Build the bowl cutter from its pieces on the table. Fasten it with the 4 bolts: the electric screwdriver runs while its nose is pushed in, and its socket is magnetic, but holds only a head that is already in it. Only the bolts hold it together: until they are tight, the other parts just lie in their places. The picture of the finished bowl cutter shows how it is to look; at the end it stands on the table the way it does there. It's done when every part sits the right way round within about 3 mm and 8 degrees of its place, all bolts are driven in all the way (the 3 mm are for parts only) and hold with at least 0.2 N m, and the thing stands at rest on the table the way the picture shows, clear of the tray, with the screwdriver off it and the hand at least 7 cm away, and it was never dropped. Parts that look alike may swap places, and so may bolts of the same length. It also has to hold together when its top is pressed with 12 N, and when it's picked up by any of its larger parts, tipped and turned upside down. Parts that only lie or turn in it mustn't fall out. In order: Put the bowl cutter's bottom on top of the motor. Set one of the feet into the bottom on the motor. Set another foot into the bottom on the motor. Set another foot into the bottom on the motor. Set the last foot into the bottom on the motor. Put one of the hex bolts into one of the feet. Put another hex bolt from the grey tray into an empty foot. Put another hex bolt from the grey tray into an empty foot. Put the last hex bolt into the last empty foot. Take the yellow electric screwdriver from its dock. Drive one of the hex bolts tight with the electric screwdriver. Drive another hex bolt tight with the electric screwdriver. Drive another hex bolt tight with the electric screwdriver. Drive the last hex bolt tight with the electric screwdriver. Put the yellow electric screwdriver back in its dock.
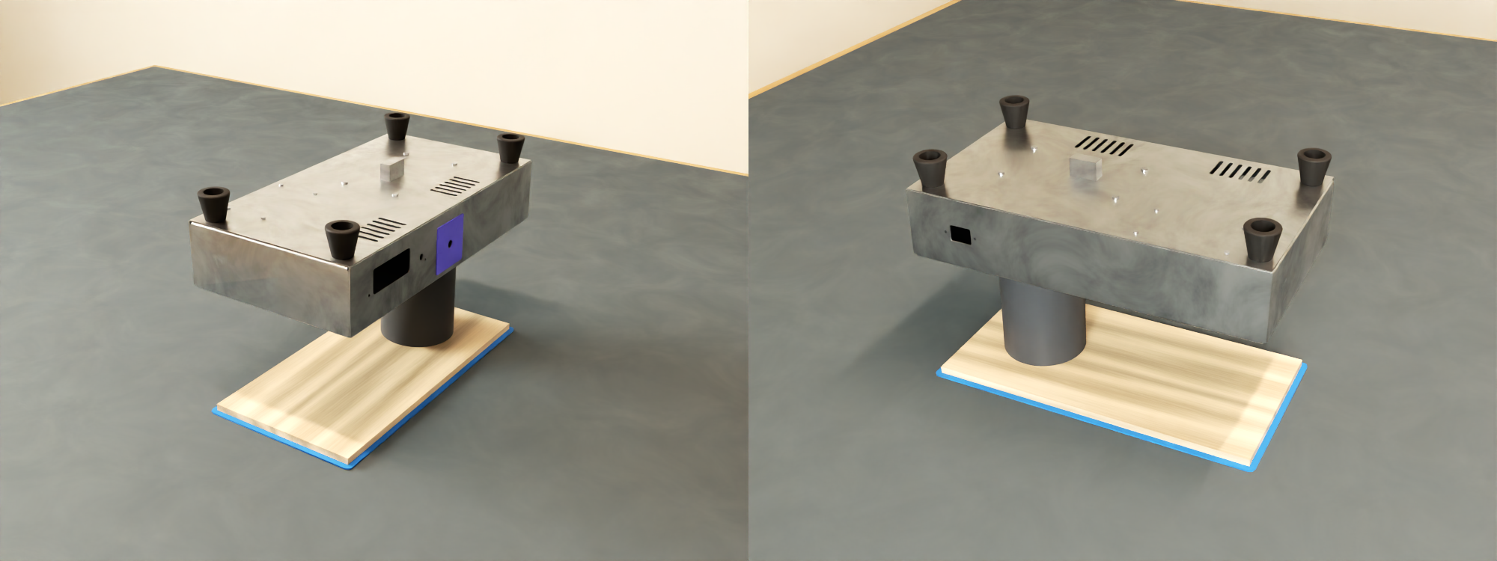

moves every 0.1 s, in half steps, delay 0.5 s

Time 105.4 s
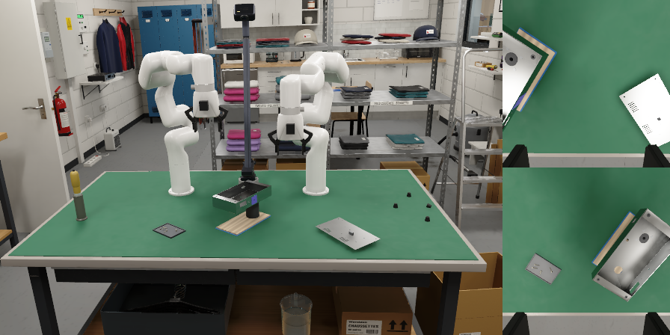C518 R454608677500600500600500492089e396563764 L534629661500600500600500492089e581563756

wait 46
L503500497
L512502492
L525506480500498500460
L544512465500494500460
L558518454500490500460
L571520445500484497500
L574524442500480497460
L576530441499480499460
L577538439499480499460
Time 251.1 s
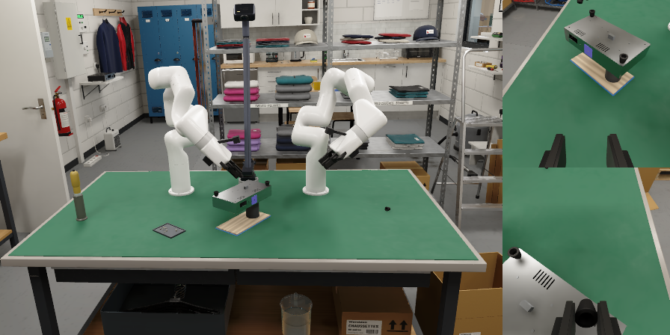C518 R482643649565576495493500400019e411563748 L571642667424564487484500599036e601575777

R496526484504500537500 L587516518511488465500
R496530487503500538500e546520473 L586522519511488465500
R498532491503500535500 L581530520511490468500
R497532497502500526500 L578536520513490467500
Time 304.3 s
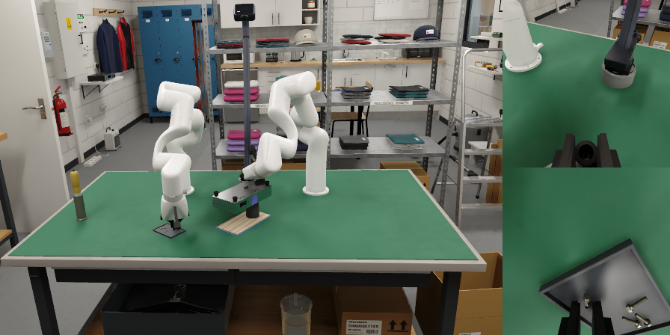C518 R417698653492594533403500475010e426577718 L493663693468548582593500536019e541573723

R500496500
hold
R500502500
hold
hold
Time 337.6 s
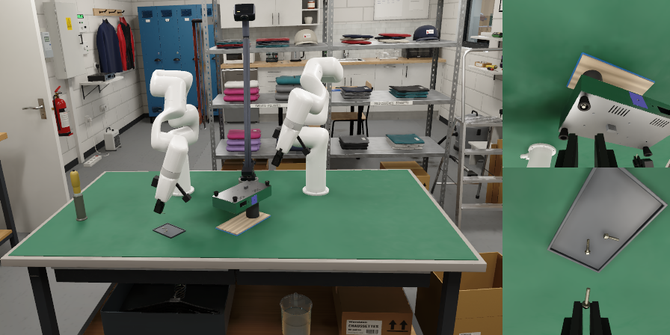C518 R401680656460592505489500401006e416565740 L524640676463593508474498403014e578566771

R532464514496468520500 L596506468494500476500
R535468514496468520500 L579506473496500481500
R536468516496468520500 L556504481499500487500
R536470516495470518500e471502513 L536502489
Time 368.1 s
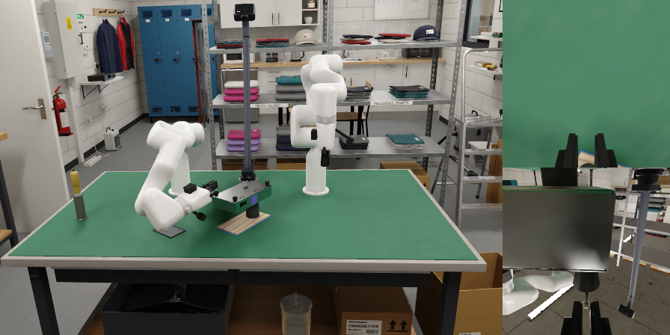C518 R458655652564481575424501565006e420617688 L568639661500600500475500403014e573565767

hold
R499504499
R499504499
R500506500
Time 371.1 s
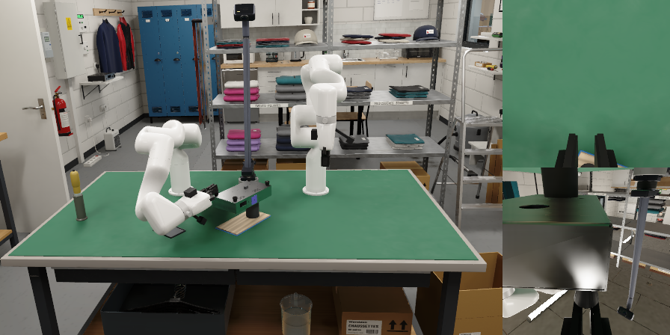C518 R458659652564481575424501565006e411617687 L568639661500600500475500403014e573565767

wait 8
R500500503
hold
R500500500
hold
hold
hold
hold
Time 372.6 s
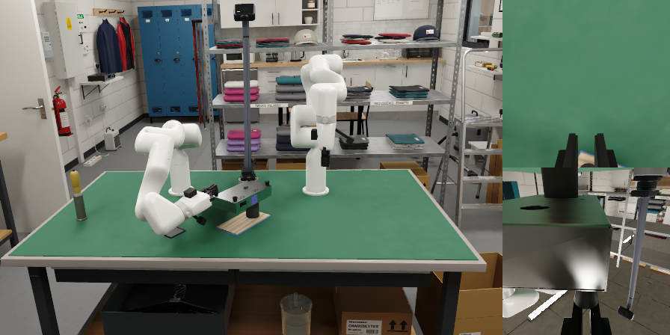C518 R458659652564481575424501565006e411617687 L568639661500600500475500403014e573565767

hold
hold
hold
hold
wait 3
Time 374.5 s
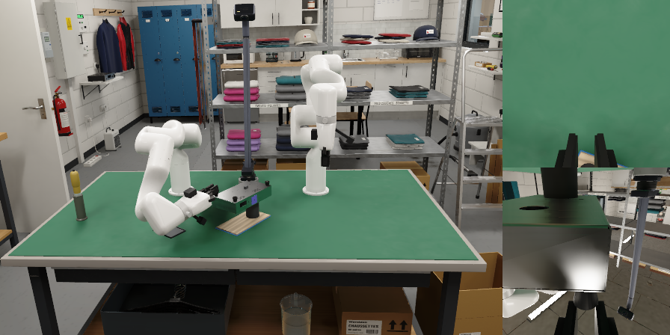C518 R458659652564481575424501565014e411617687 L568639661500600500475500403014e573565767

R450490502475496520500
R453502502472496523500
R453510502471496524500
R452514504471496524500
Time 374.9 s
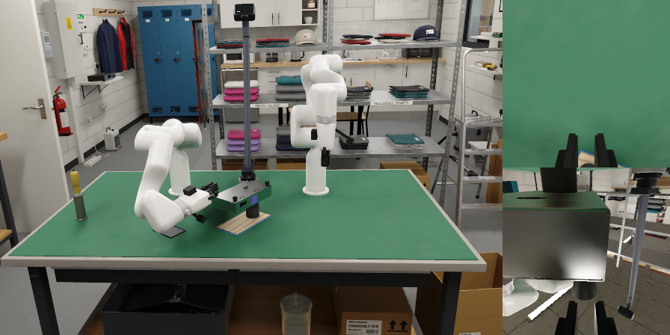C518 R457657652564482575424501565014e410614688 L568639661500600500475500403014e573565767

R455514504471496524500
R453518502469496526500
R455520501471496524500
R456522503471494524500
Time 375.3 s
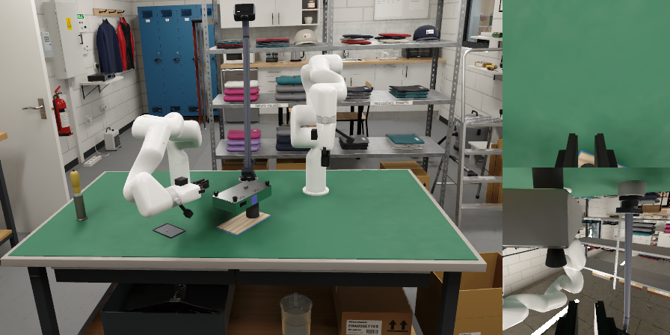C518 R448654653564503577423502564014e409605691 L568639661500600500475500403014e573565767

R456524500469496526500
R456528500468496524500
R457532501468496524500
R463532501468496524500
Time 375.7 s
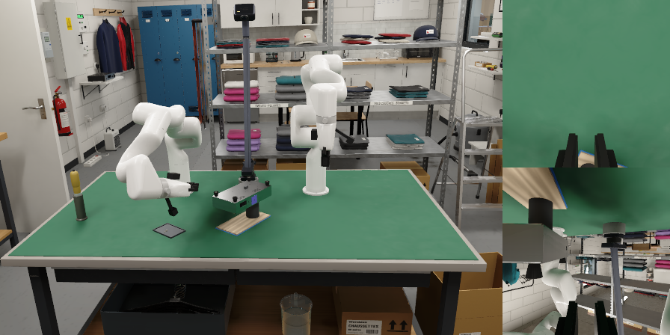C518 R437658653559531574421502562014e411595697 L568639661500600500475500403014e573565767

R465532500468496524500
R465538500468496524500
R469540499469496523500
R472542499469496523500
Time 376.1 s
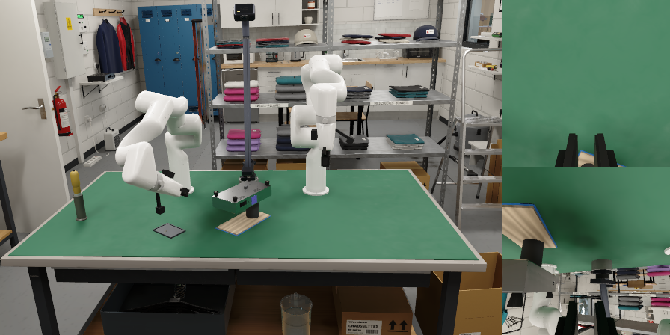C518 R427663653549556566419501559014e413586705 L568639661500600500475500403014e573565767

R477544499468496524500
R479544498467496523500
R483546499468496521500
R486548499468498521500
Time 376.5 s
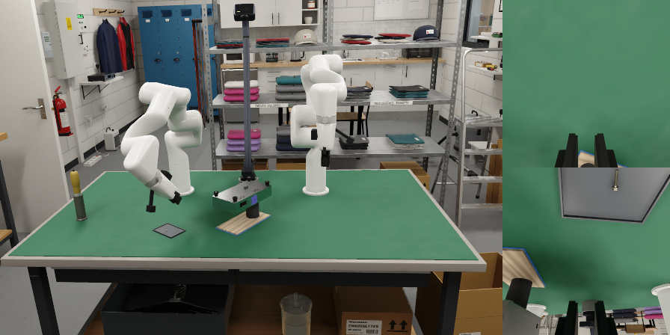C518 R419671653536578551418501557014e416577715 L568639661500600500475500403014e573565767

R492552500470498520500
R492548500472498517500
R494542500483498511500
R499532499491500505500
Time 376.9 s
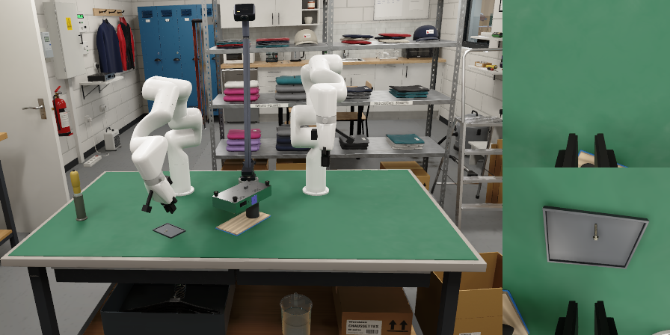C518 R413680653521592532416500554014e416571725 L568639661500600500475500403014e573565767

R500526500
R501518501499500501500
R501506499
hold
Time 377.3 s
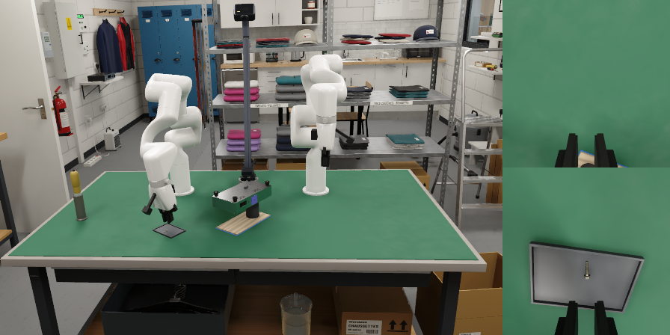C518 R410690653508599514415500552014e416568731 L568639661500600500475500403014e573565767

R500502500
hold
hold
hold
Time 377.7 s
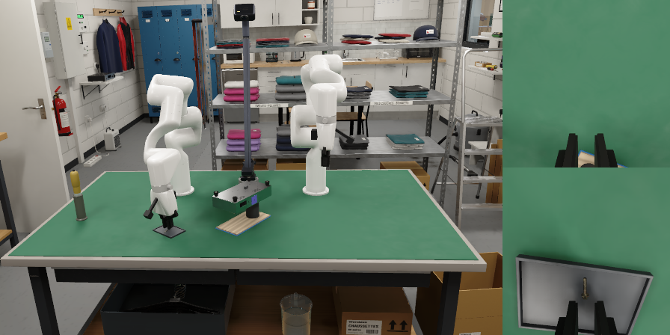C518 R410697653505600508414500552014e418569728 L568639661500600500475500403014e573565767

hold
hold
hold
hold
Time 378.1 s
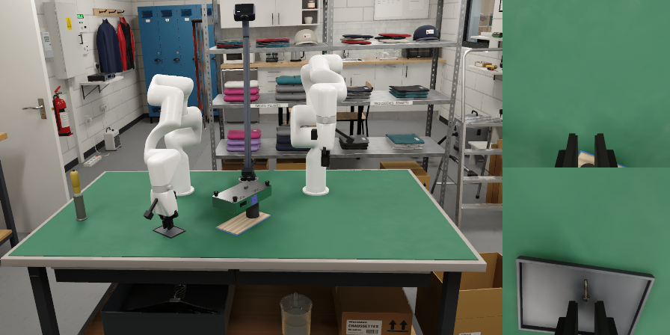C518 R410697653504600508414500552014e418569728 L568639661500600500475500403014e573565767

hold
hold
hold
R500502500
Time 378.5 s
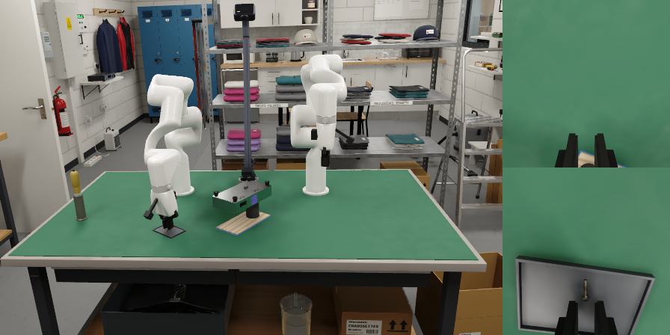C518 R410697653504600508414500552014e418569728 L568639661500600500475500403014e573565767

R501506499
R501508499
R500506500
hold
R500504500
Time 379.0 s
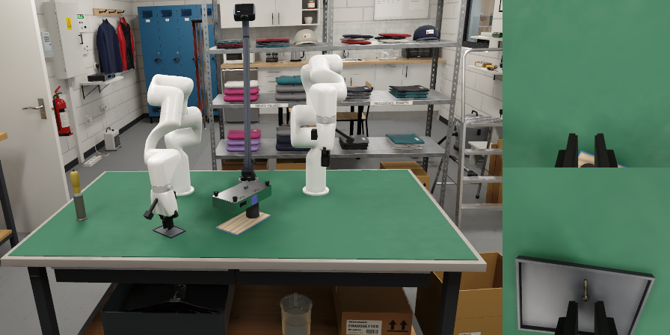C518 R410697653504600508414500552014e418569728 L568639661500600500475500403014e573565767

R500504500
hold
hold
R500502500500500500486
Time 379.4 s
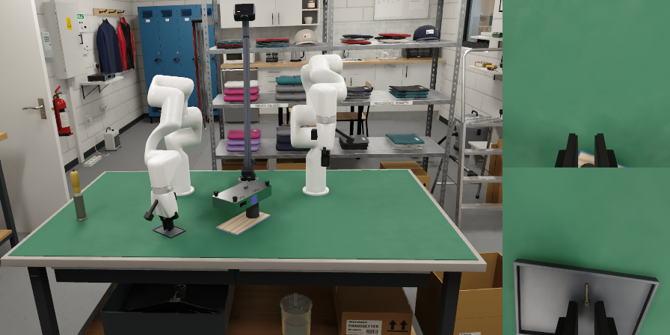C518 R410698652504600508414500552014e418570727 L568639661500600500475500403014e573565767

hold
hold
hold
hold
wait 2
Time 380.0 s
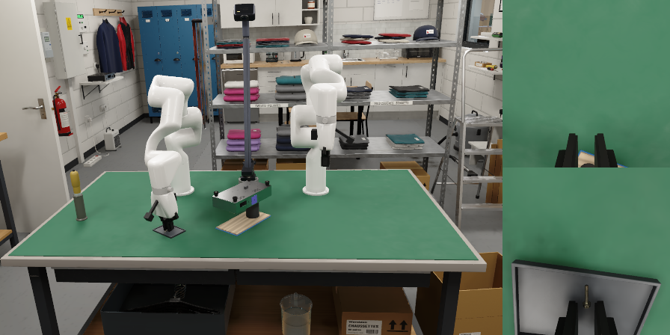C518 R410699652505600508414500552014e418570727 L568639661500600500475500403014e573565767

hold
hold
hold
hold
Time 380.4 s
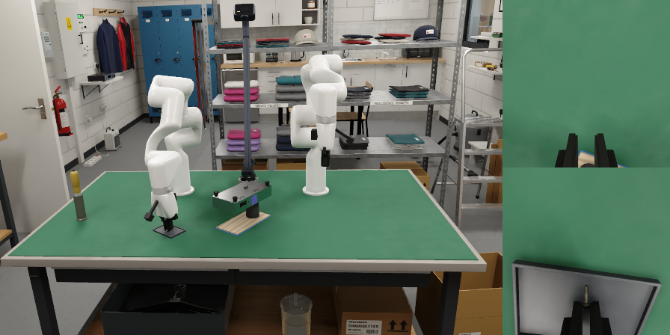C518 R410699652504600508414500552006e419570727 L568639661500600500475500403014e573565767

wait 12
R500498500
R500486500
R501468499
R504444499506502495500
R510430499513506491500
R513422496522510485500
R518428499529510481500
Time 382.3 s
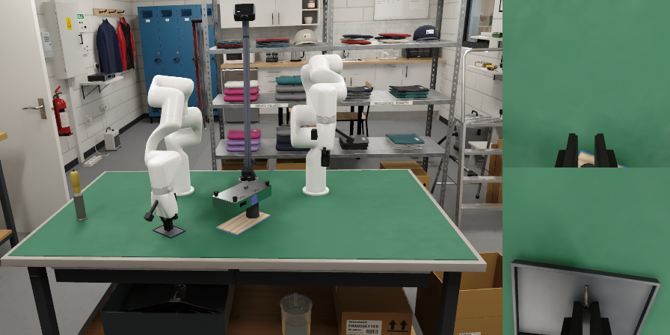C518 R410699653504600508414500552006e418570727 L568639661500600500475500403014e573565767

R526430495530512480500
R531434493529512478500
R540438493531512477500
R544440489531514474500
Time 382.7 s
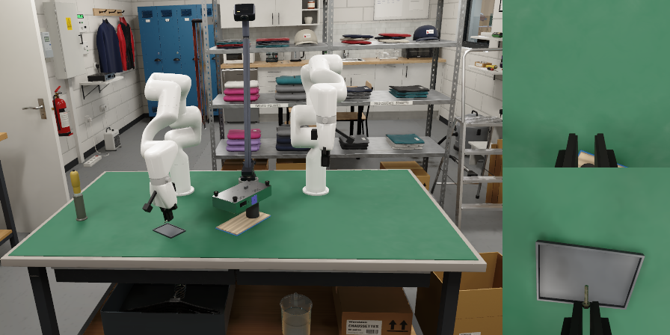C518 R412686652509599513416501554006e415567732 L568639661500600500475500403014e573565767

R553448489531512474500
R554452488528512474500
R560456485527512473500
R560460485527514473500
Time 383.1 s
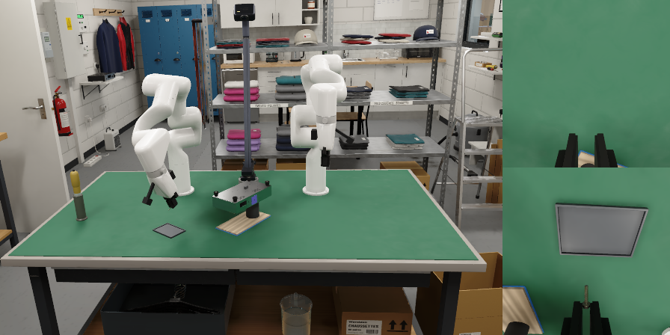C518 R417672652525592532421500562006e415569729 L568639661500600500475500403014e573565767

R563466485527514473500
R564466484525514471500
R567470484524512470500e501532463
R567474484522514471500
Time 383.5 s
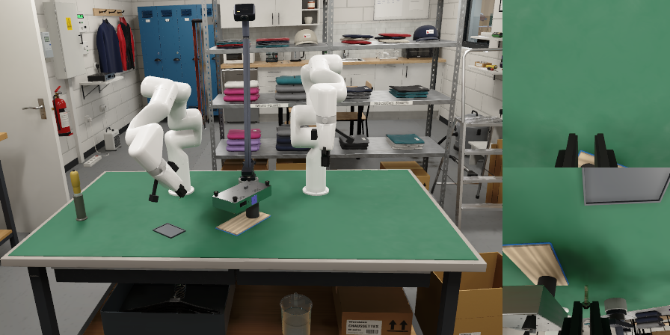C518 R429660649544577546427500569006e415574719 L568639661500600500475500403014e573565767

R570478484524514470500
R570480481522514468500
R572482480522514468500
R572486480520514468500
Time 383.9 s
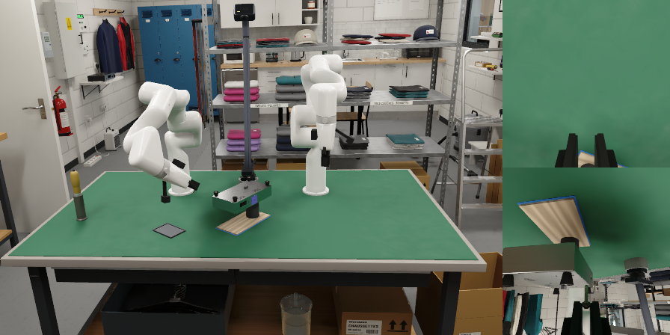C518 R442652647561558554434500575006e415580711 L568639661500600500475500403014e573565767

R570494481518514470500
R569504483518514470500
R560518485514512476500
R547528489509508483500
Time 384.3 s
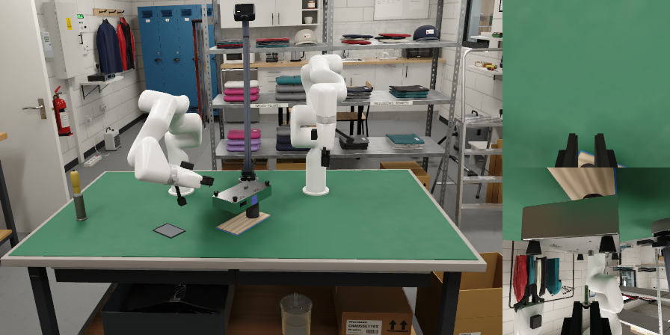C518 R457647643576534555442500581006e415586705 L568639661500600500475500403014e573565767

R529528493505506490500
R513528496
R503520497
R503512500
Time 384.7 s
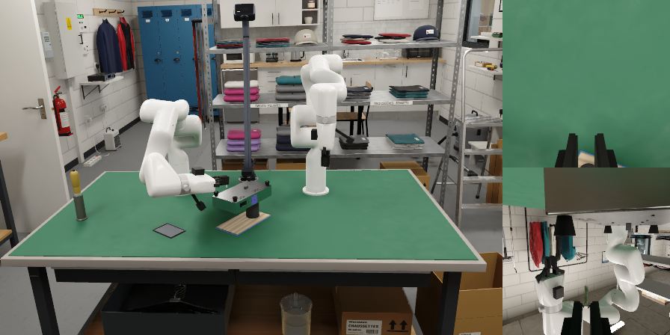C518 R472647639586510551449500586006e415592700 L568639661500600500475500403014e573565767

R500506500
hold
hold
hold
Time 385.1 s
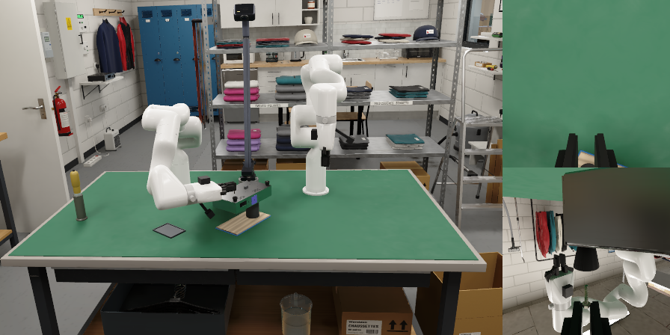C518 R477653638588504548452500588006e416596697 L568639661500600500475500403014e573565767

hold
hold
hold
hold
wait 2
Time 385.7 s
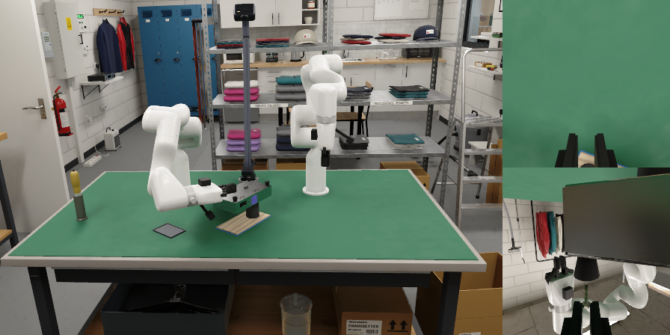C518 R477654638588504548452500588006e416597697 L568639661500600500475500403014e573565767

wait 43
R500502500
R500504500
R500506500
R500506500
R500504500
R500504500
R500504500
R500506500
R500504500
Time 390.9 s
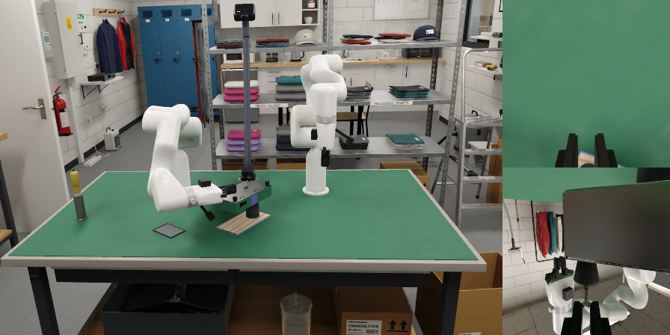C518 R477655638588504548452500588006e416597696 L568639661500600500475500403014e573565767

R500504500
R500506500
R500506500
R500504500
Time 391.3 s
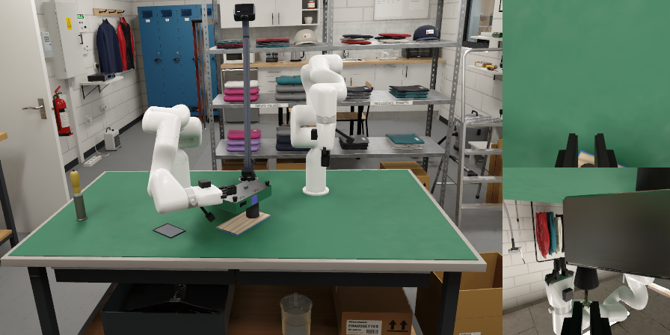C518 R477656638588504548452500588006e416598696 L568639661500600500475500403014e573565767

R500502500
hold
R500502500
hold
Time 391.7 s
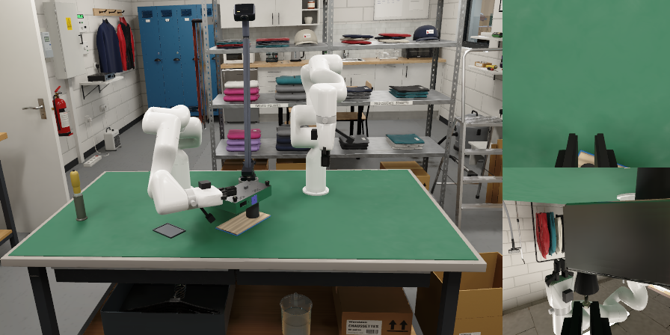C518 R477657638588504548452500588006e416598696 L568639661500600500475500403014e573565767

hold
hold
hold
hold
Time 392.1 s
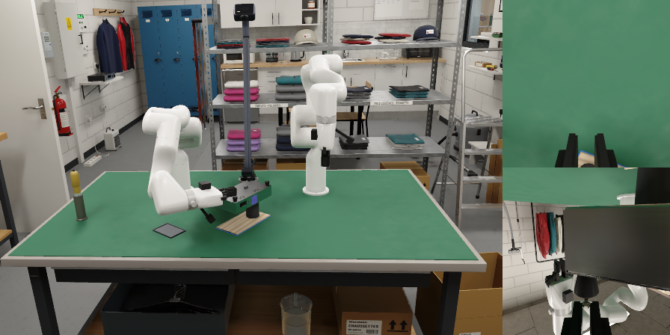C518 R477657638588504548452500588006e416599696 L568639661500600500475500403014e573565767

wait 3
R500502500
R500504500
R500506500
R500506500
R500504500
R500504500
hold
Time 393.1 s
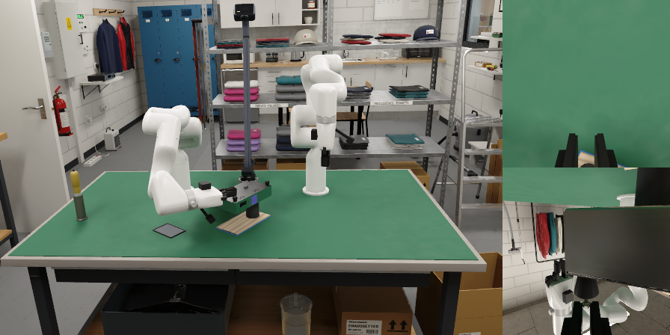C518 R477657638588504548452500588006e416599696 L568639661500600500475500403014e573565767

hold
hold
hold
Re479498498
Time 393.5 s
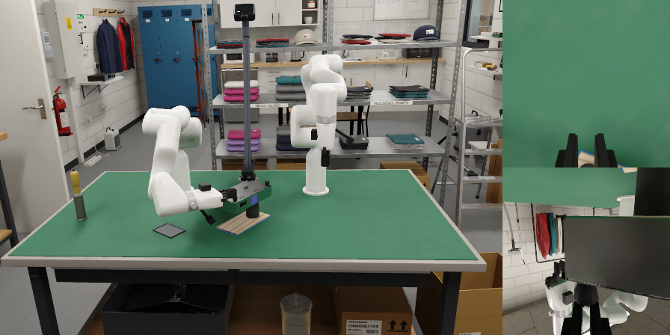C518 R477659638588504548452500588006e416599695 L568639661500600500475500403014e573565767

hold
R497498500500500500500
hold
R500500500
hold
